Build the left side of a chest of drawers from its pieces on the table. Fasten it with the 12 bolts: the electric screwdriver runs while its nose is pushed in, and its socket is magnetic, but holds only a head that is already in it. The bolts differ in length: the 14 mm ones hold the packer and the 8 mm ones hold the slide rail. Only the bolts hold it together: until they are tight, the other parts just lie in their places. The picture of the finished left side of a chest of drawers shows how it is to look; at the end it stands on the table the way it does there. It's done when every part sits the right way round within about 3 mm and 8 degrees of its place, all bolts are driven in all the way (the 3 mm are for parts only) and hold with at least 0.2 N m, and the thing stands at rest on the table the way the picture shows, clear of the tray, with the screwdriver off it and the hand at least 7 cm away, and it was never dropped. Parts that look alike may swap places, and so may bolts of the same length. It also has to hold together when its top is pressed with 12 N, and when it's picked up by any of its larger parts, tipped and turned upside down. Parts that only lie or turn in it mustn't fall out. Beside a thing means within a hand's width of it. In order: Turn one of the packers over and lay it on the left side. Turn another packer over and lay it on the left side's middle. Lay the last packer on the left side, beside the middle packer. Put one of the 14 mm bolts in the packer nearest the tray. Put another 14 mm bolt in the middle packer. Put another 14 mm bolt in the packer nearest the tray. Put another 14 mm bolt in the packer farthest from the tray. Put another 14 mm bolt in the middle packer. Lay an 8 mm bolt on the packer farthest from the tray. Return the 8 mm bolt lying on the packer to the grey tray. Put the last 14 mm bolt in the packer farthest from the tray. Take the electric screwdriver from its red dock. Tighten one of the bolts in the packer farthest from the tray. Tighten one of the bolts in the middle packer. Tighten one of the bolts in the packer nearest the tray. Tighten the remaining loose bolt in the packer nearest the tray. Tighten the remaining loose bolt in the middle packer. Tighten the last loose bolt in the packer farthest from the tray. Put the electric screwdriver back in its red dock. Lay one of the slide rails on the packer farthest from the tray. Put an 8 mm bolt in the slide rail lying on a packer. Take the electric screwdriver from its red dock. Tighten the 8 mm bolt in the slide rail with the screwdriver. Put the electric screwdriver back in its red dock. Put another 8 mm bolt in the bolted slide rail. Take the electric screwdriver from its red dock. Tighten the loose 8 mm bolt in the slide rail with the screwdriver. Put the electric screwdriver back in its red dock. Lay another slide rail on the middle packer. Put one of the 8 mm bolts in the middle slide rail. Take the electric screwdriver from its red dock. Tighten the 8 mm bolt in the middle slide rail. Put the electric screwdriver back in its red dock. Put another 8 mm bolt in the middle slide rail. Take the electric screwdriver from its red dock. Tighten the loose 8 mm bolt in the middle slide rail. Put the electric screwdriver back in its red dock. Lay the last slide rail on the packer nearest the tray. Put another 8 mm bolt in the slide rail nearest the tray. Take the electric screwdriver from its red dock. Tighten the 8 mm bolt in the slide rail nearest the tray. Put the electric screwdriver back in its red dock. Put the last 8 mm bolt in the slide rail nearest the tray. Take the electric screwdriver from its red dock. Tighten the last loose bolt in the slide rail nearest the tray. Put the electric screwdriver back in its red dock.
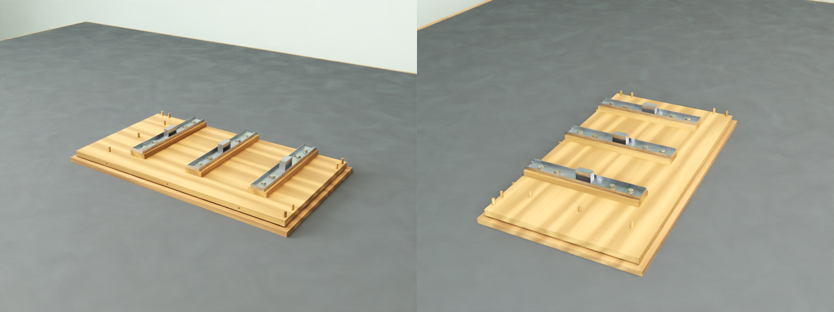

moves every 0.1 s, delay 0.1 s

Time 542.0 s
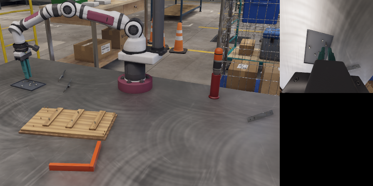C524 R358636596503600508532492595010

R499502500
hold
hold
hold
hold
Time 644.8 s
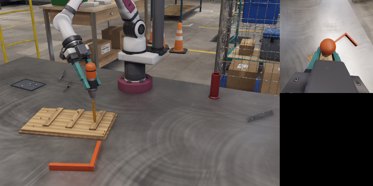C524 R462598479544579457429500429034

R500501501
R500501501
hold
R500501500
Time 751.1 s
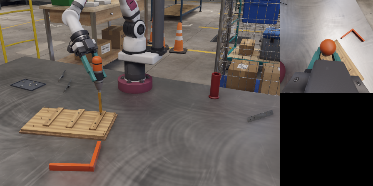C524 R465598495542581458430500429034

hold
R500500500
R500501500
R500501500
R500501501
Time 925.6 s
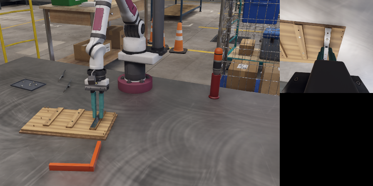C524 R461633488498599485599500485014

R499480502500499500496
R492472508500496500500
R484469515501492501500
R474475523502488502500
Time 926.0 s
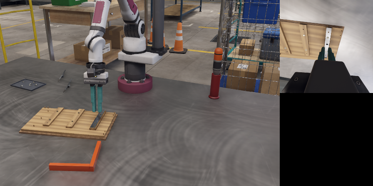C524 R459624491498599484599500489010

R467484530502486502500
R463491535502484502500
R461494536503483502500
R460497535503482503500
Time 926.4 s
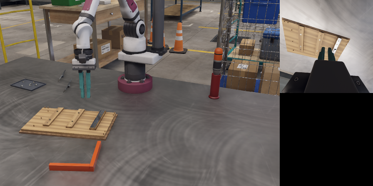C524 R445617504499599486599503511010

R460499534503481503500
R460501533503480503500
R460502533503479503500
R460502533503479503500
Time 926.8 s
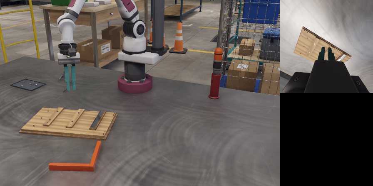C524 R428617518500599488592505539010

R461502534503478503500
R460502535503478503500
R459502535503478503500
R458501535503478503500
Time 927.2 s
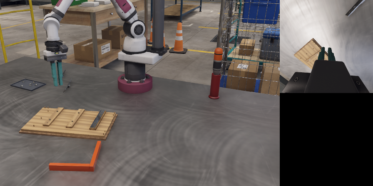C524 R411617532500600490575506566010

R459500535503478503500
R460500535503478503500
R462501535503478502500
R462502536503479502500
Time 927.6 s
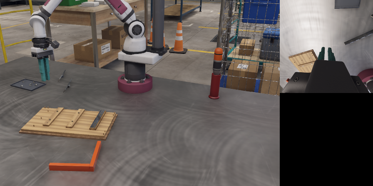C524 R392617549500600494545505589010

R462502535503480502500
R461503534503480502500
R461504534503481501500
R460506535502482501500
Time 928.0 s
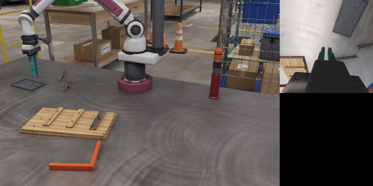C524 R378618562501600496521503598010

R460510535502483502500
R463517534502484502500
R468524530502486501500
R477531521501490501500
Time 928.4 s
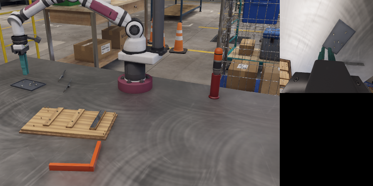C524 R361625577502600499494501600010

R485532512501494502500
R492525505501497502500
R496517502
R499510500
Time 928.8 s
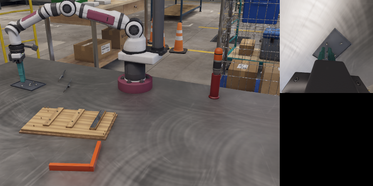C524 R357635580501600500488500599010

R500505499
hold
hold
hold
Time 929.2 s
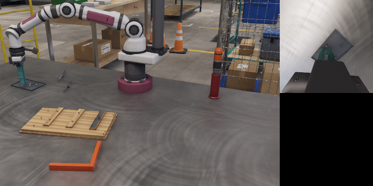C524 R357637580500600500489500599010

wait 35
R500501501500498500500
R500502501500496500500
R500503500500495500500
R500503500500496500500
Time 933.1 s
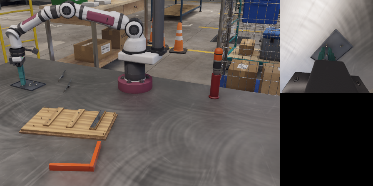C524 R357637580500600500484500599010

R500503500
R500503500500499500500
R501503500
R501503500
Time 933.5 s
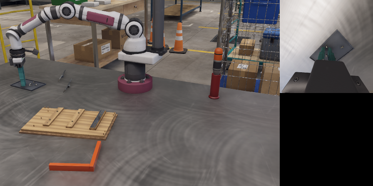C524 R357639580500600500481500598010

R500503500
hold
R500501500
hold
hold
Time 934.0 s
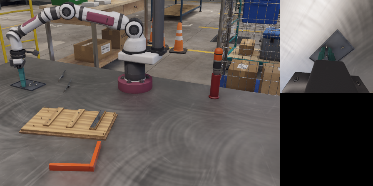C524 R357640580500600500482500598010

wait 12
R500500500500500500497
R500500500500500500507
hold
R500500500500500500497
hold
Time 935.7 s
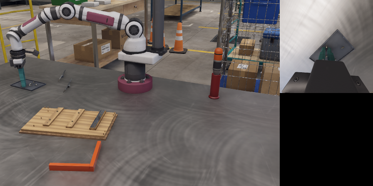C524 R357640580500600500482500598007

hold
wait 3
R500500500500500500507
hold
hold
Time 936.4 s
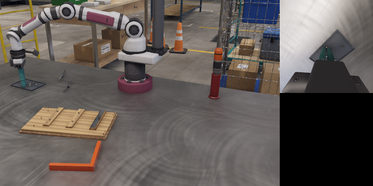C524 R357640580500600500482500598005

hold
hold
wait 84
R500496500500500500504
R499488500
